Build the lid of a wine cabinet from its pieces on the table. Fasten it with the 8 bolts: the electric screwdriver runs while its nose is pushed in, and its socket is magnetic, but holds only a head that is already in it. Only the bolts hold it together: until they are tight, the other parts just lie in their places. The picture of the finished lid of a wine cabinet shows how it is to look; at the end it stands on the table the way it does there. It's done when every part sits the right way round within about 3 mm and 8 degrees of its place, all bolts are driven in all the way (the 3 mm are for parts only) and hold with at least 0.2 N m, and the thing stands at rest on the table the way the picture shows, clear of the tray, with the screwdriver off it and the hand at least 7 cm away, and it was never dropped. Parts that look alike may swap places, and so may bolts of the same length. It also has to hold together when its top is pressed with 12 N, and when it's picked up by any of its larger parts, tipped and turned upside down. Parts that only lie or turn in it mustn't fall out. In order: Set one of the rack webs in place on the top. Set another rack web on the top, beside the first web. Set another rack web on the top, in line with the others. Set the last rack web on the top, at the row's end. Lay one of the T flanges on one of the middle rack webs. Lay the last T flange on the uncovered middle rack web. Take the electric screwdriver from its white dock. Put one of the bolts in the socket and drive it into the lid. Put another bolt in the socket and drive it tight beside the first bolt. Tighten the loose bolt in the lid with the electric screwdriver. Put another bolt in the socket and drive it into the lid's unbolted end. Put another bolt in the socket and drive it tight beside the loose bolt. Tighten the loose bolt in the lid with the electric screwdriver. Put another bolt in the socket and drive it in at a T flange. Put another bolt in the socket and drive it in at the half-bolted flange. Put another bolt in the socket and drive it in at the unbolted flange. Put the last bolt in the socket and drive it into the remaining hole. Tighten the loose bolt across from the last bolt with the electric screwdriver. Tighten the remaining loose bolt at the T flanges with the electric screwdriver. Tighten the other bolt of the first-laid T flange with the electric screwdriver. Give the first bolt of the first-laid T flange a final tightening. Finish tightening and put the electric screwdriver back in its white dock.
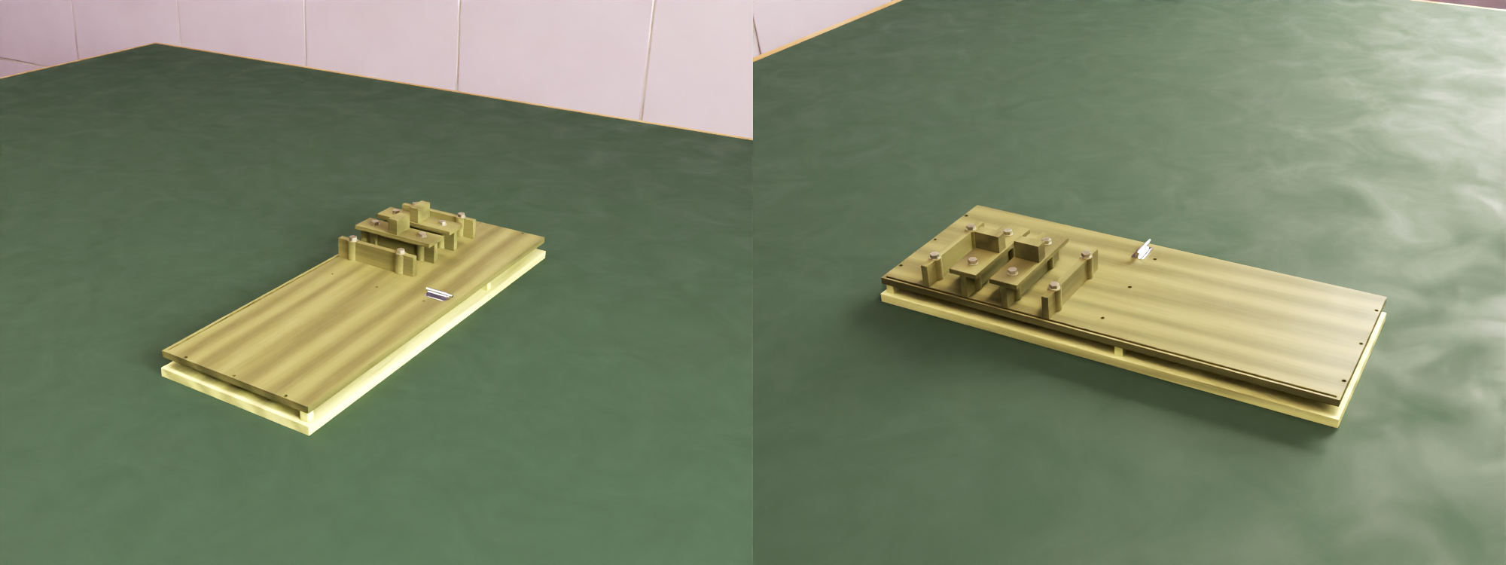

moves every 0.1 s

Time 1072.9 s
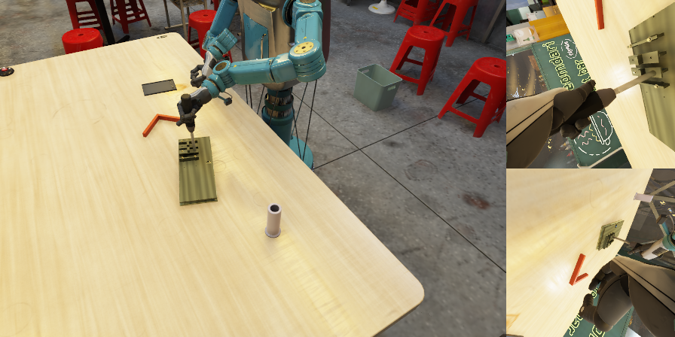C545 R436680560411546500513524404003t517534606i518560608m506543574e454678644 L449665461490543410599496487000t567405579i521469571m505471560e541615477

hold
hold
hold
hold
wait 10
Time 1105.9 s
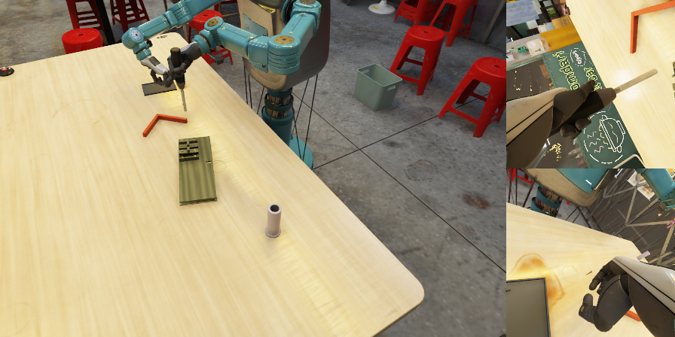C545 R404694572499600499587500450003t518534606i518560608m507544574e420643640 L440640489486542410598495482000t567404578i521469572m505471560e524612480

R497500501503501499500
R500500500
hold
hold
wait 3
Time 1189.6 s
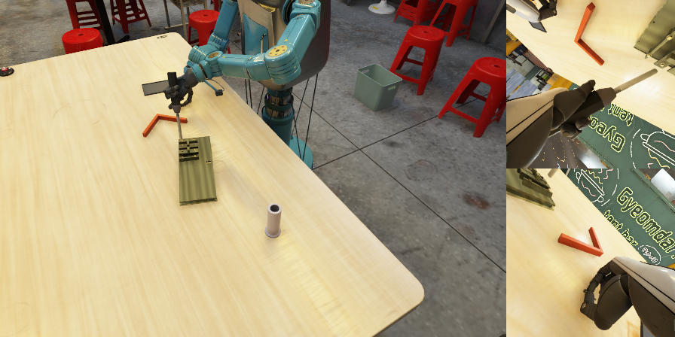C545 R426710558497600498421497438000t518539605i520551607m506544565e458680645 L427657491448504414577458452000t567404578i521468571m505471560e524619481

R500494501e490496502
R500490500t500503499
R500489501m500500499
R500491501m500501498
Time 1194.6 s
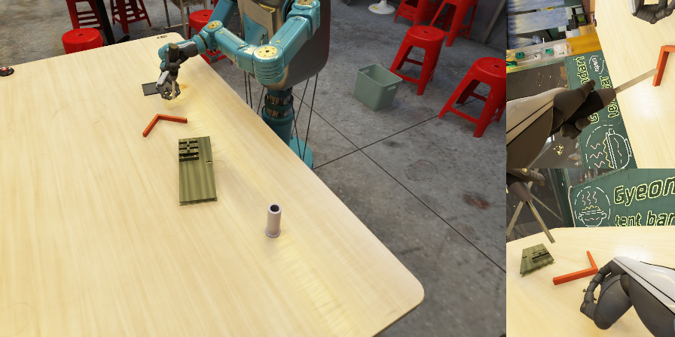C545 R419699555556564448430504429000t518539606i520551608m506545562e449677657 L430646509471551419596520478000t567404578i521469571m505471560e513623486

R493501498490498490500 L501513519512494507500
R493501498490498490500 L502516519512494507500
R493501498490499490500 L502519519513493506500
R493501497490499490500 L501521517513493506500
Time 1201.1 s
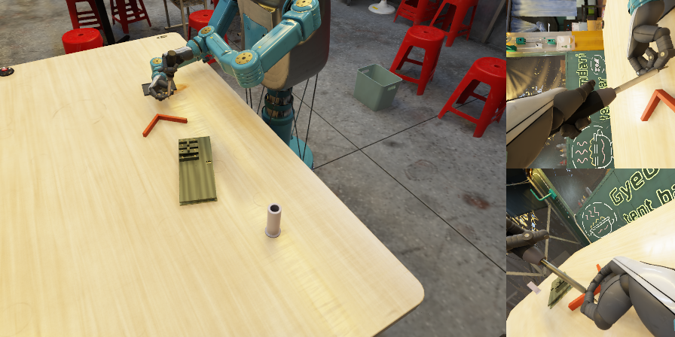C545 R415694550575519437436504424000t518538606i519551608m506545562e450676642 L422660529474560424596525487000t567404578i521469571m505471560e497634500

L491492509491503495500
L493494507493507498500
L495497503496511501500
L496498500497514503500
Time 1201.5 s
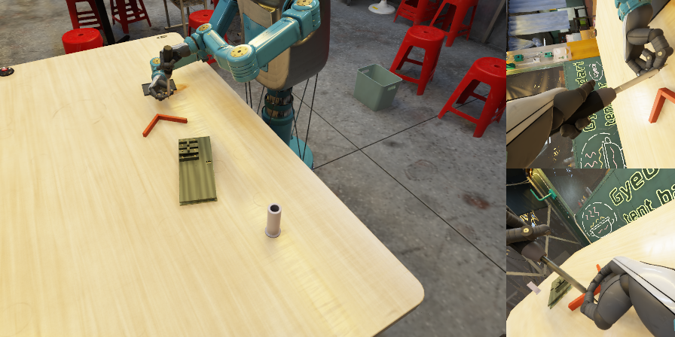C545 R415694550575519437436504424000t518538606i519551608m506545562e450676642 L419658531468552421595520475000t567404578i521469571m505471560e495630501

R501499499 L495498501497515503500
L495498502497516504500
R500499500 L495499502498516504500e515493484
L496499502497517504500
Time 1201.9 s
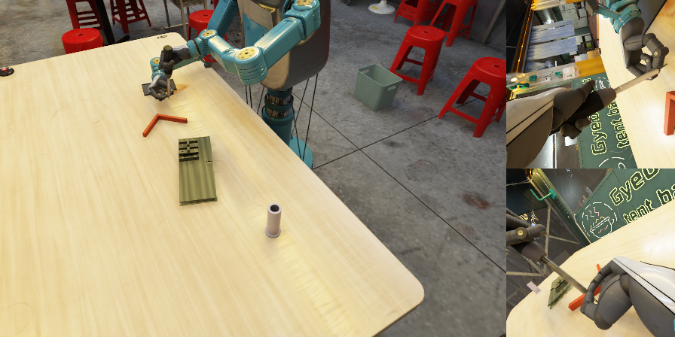C545 R415694550575519437436504424000t518538606i519551608m506545562e450676642 L416657532449547428586523454000t567404578i521469571m505471560e501628495

L495499502497516503500
L496499503497516503500
L496498503497516504500
L497498503497517504500
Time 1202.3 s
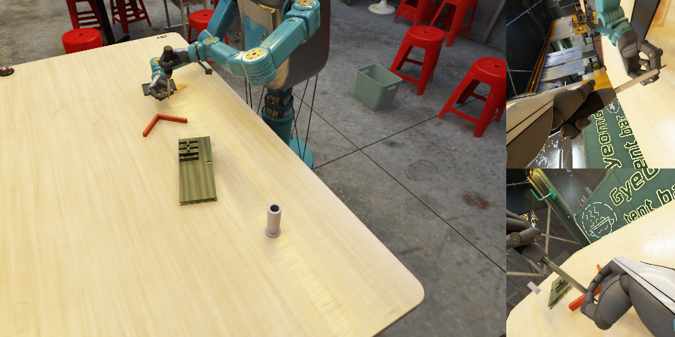C545 R415694550575519437436504424000t518538606i519551608m506545562e450676642 L413656534431541440571524434000t567404578i521469571m505471560e507626490

L497497503497517504500
L496497503497516504500e513494492
L496498504497516503500
R501499500 L497498504497516503500
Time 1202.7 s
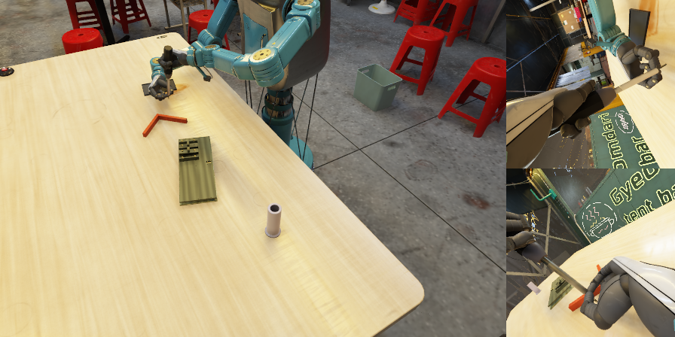C545 R415693550575519437436504424000t518538606i519551607m506545562e450675642 L411655536417534456552524418000t567404578i521469571m505471560e513625486

R501500499 L498498504497516503500
L498499502498510502500
L499499501500504501500
R500499500
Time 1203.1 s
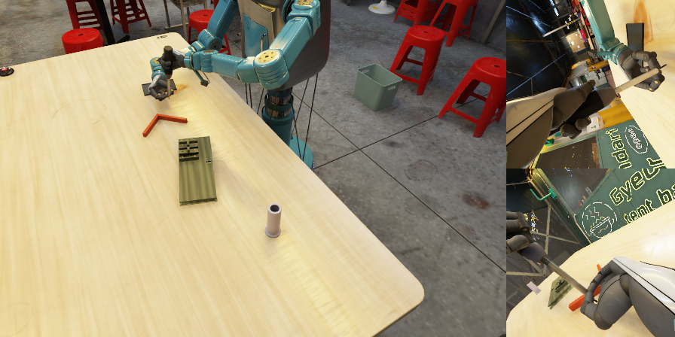C545 R415694550575519437436504424000t518538606i519551607m506545562e450675642 L410655538410530468539522411000t567404578i521469571m505471560e516626485

hold
hold
hold
R501499500
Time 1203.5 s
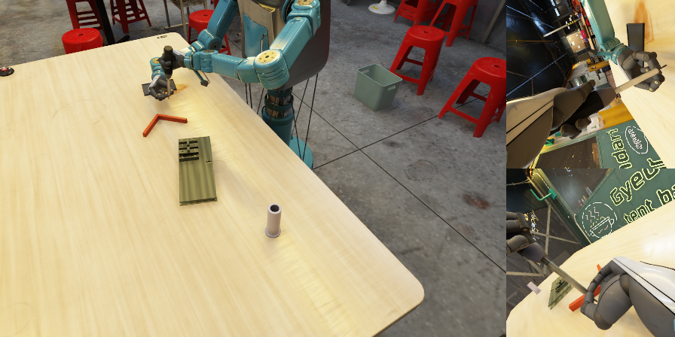C545 R415693550575519437436504424000t518538606i519551607m506545562e450675642 L410654538410530469539522411000t567404578i521469571m505471560e516626485

L500499500
L501498500
L501497500
L500497500
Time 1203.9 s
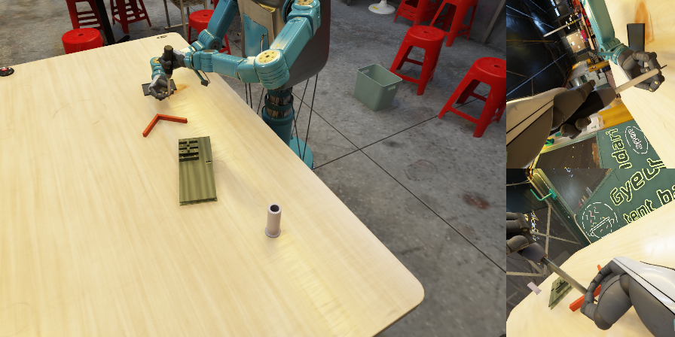C545 R415693550575519437436504424000t518538606i519551607m506545562e450676642 L411654538410530469539522411000t567404578i521469571m505471560e516625485

L500496500
hold
hold
hold
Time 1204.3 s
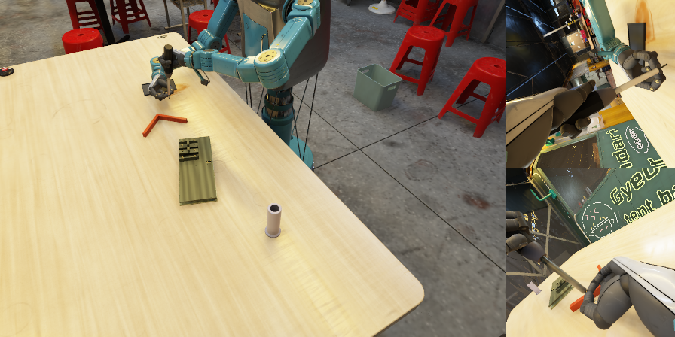C545 R415693550575519437436504424000t518538606i519551607m506545562e450676642 L411653537410530468539522411000t567404578i521469571m505471560e516625485

Ri501496498
hold
hold
hold
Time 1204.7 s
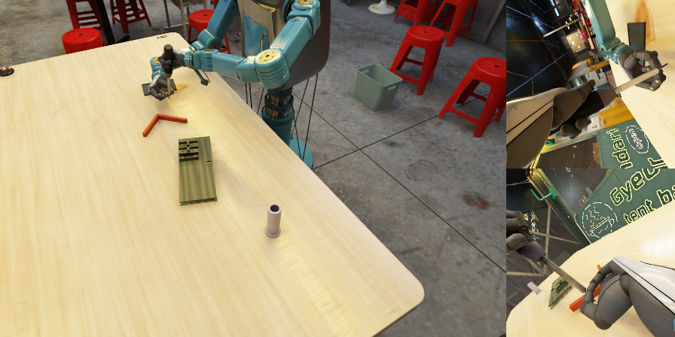C545 R415693550575519437436504424000t518538606i520551607m506545562e450676642 L411653537410530468539522411000t567404578i521469571m505471560e516625485

hold
Rt499503499i500497498m500500501
Rm500499502
R500501500t499502499i500498499
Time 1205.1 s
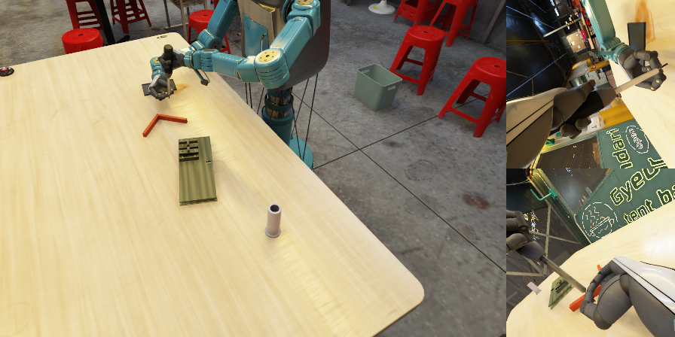C545 R415693550575520437436504424000t518538607i519551607m506545563e450676642 L411653537410530468539522411000t567404578i521469571m505471560e516625485

Rt500501499i500499499m500501500
Rt500499500i501500500m500501499
Ri500501500
Rt500497500i500502500m500500499
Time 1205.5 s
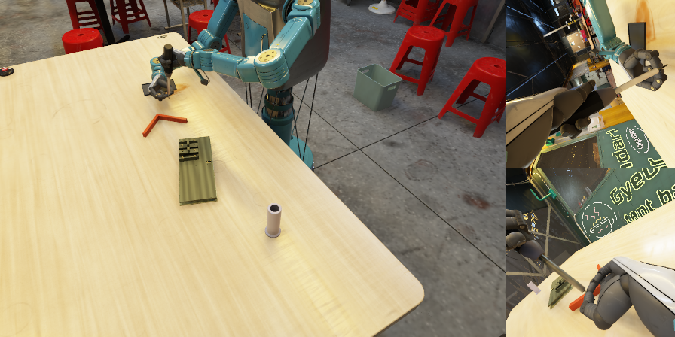C545 R415693550575520437436504424000t518538606i520552608m506545563e450675642 L411653538410530468539522411000t567404578i521469571m505471560e516625485

Rt500497500i499503500
Rt500494500i499507500m500500501
Rt500497500i499507500m500499505
Rt500499500m500499506 L500500500500500499500
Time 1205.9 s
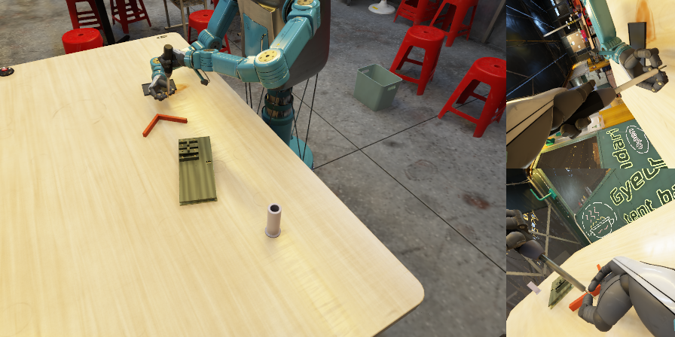C545 R415693550575520437436504424004t518533606i519558608m506545564e450675642 L411653537410530468539523411000t567404578i521469571m505471560e516625485

Rm500500506
Rm500500503 L500499500
Rm500500502
Rm500500502
R499499501m500500502 L501499500
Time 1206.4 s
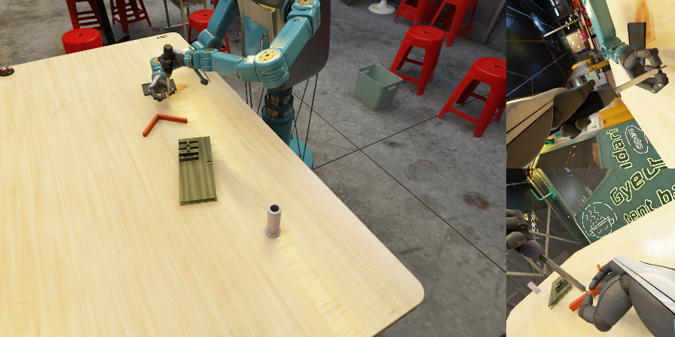C545 R415693550575519437436504424004t518533606i518560608m506544570e450675642 L410653537410530468539522411000t567404578i521469571m505471560e516625485

R498499502m500500502 L501498500
R497498503m500500502 L501495499
R495498504m500500502 L501493499
R493497505m500500502 L501492499
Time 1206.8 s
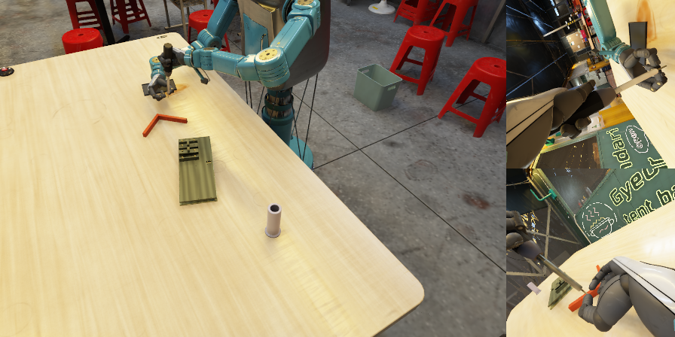C545 R414693551575520437436504424004t518533606i518560608m506544573e449675643 L411652537410530468539522411000t567404578i521469571m505471560e516623484

R493498505 L501492499
R494498505 L501492498
R495498504 L502494499
L501496499
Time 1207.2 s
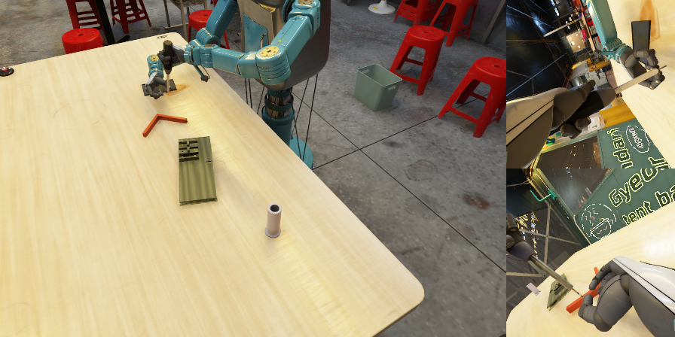C545 R411692553575519437436504424004t518533606i518560608m506544574e447674643 L411649537410530469539522411000t567404578i521469571m505471560e517621484

R499499501
hold
hold
hold
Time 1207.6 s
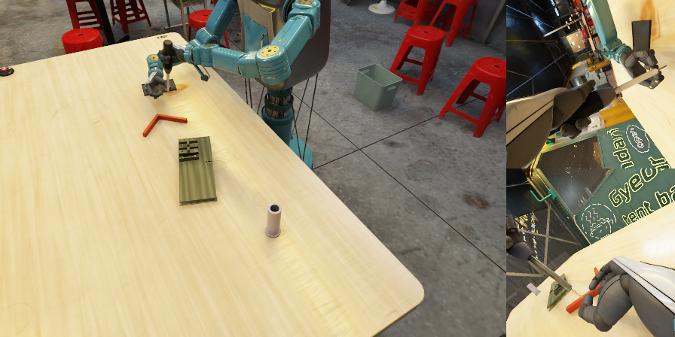C545 R411692553575519437436504424004t518533606i518560608m506544574e447674643 L411648536410530468539522411000t567404578i521469571m505471560e517621484

hold
hold
hold
hold
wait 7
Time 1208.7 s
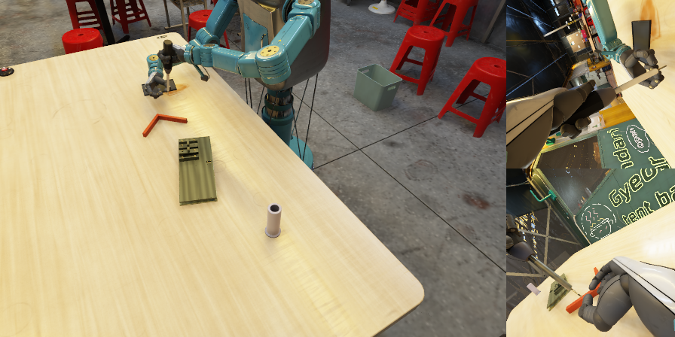C545 R411692553575519437436504424004t518533606i518560608m506544574e447674643 L411649536410530468539522411000t567404578i521469571m505471560e517621484

hold
hold
hold
hold
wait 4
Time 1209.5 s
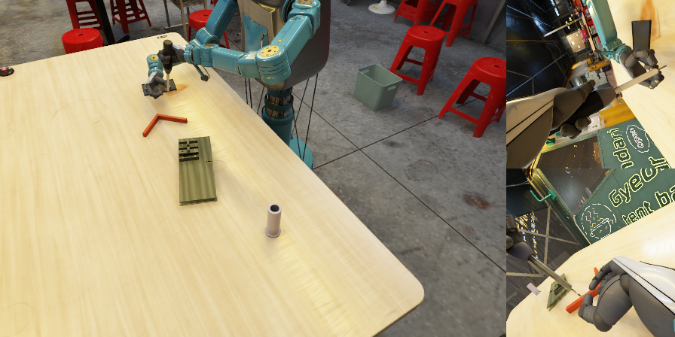C545 R411692553575519437436504424004t518533606i518560608m506544574e447674643 L411648536410530468539522411000t567404578i521469571m505471560e517621484

hold
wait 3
R497496502 L502493499
R494490504 L504484496500498499500
R490482508 L510478486499494497500
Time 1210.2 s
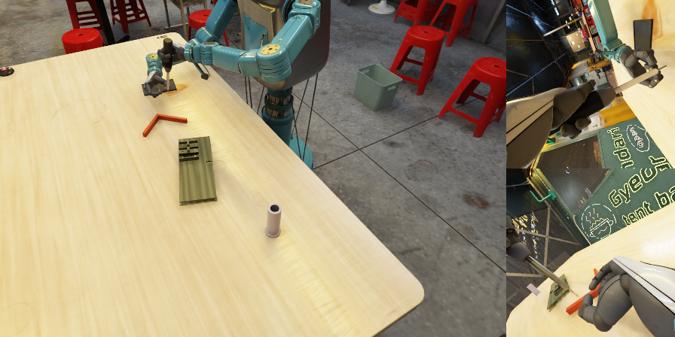C545 R409690554575519437436504424004t518533606i518560608m506544574e446674644 L412646536410530468540522411000t567404578i521469571m505471560e518619483

R488477511 L516478475498489495500e513466493
R486476511e487494511 L520482464498486494500
R486478509 L523487458498486494500
R488481506 L523491454499486494500
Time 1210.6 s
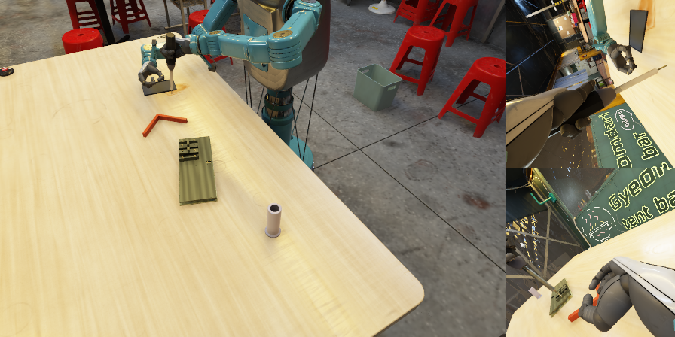C545 R404681558575520437435504424004t518533606i518560608m506544574e442671648 L420638522420535452556516419000t567404578i521469571m505471560e526607479

R492486505 L523494453499486495500e531485494
R495492503 L523498453498486495500
L524502454498487495500
L523506454499487494500
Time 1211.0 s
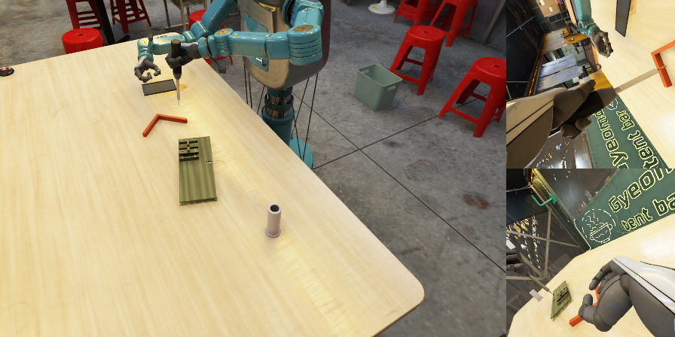C545 R401677559575519437436504424004t518533606i518560608m506544574e440669648 L430638501433538437571510430000t567404578i521469571m505471560e539603477

L521506453499487494500e524497498
Re500503501 L520508455498486495500
L519511457498486495500
L518511461498486495500
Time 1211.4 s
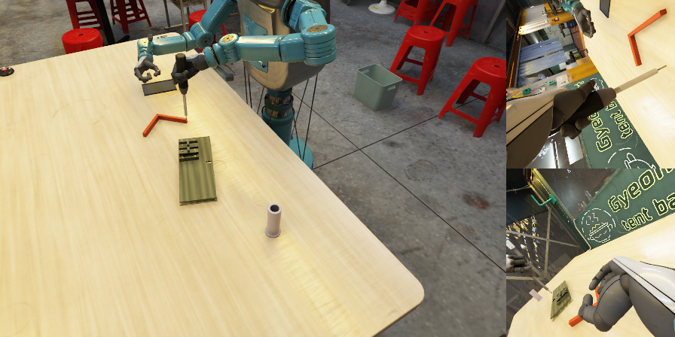C545 R401676559575520437435504424004t518533606i518560608m506544574e440670648 L439641482449540424583503445000t567404578i521469571m505471560e548602477

L516518465499487494500
L510520475499489495500
L506522485499491497500
L503520494499494498500
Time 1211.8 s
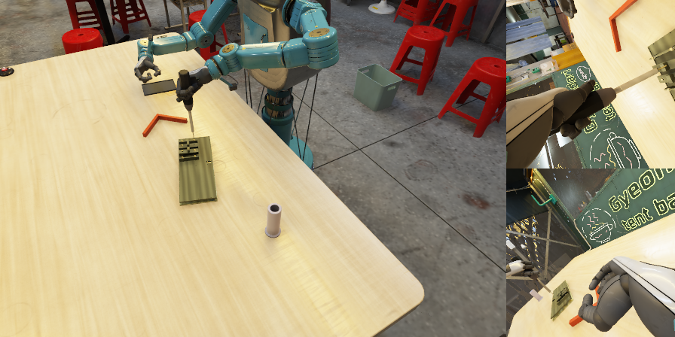C545 R401677559575520437436504424004t518533606i518560608m506544574e440670648 L445650470464541416591496459000t567404578i521469571m505471560e549605477

L500516498
L499509500
hold
hold
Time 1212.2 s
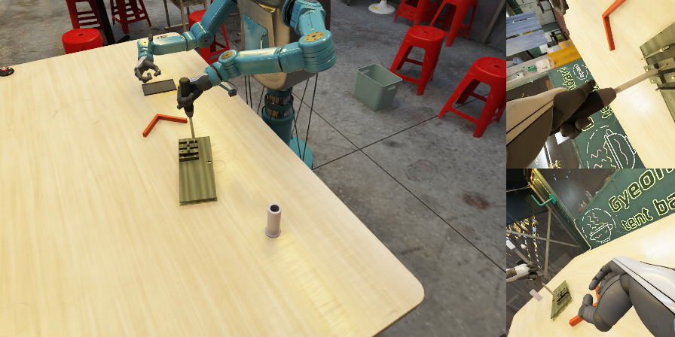C545 R401677559575520437436504424004t518533606i518560608m506544574e440670648 L445654470466541415592495461000t567404578i521469571m505471560e547607476

hold
L500499501501500500500
hold
hold
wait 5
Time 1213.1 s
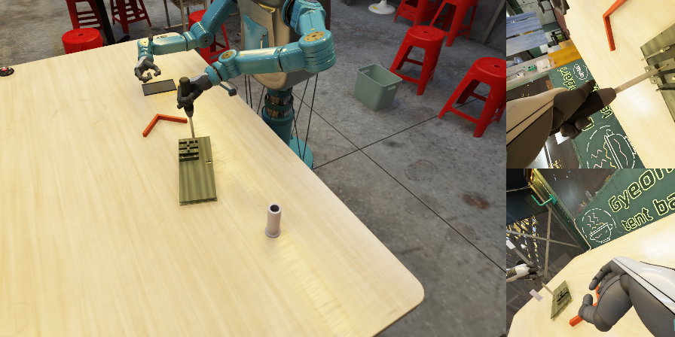C545 R401677559575520437436504424004t518533606i518560608m506544574e440670648 L445654470466541415592496461000t567404578i521469571m505471560e547607476

hold
hold
hold
hold
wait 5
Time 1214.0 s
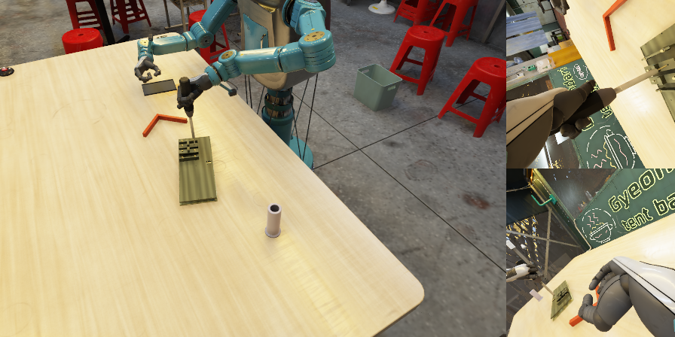C545 R401677559575520437436504424004t518533606i518560608m506544574e440670648 L445654470466541415592496461000t567404578i521469571m505471560e547607476

hold
hold
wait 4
L500501500
L500502500
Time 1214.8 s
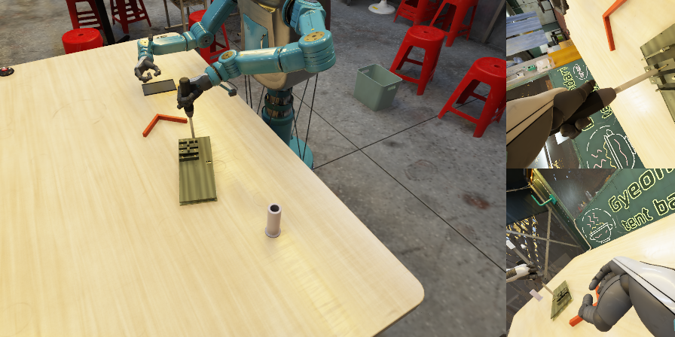C545 R401677559575520437436504424004t518533606i518560608m506544574e440670648 L445655470466541415592496461000t567404578i521469571m505471560e547607476

L499503500
L499503501
L499503501
L500502500
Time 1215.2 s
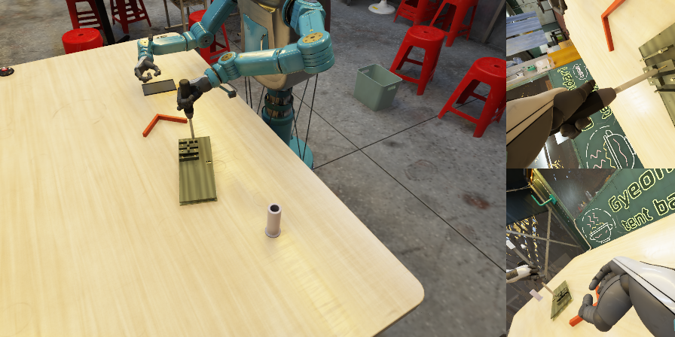C545 R401677559575520437436504424004t518533606i518560608m506544574e440670648 L445656470466541415592496461000t567404578i521469571m505471560e546608476

L500501500
L500501500
L500501500
hold
